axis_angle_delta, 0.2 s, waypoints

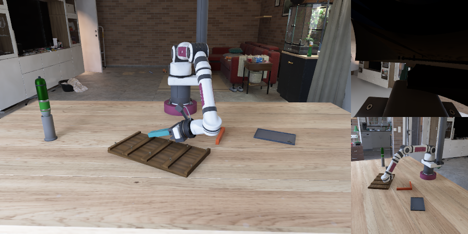R 374 -99 31, -41 -85 -32, 90 -44 1, 6. Camera 1231 17 410, -94 -3 -34, -3 100 0

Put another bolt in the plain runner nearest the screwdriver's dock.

position: 0.0 0.1 -0.1; gripper: 1.5
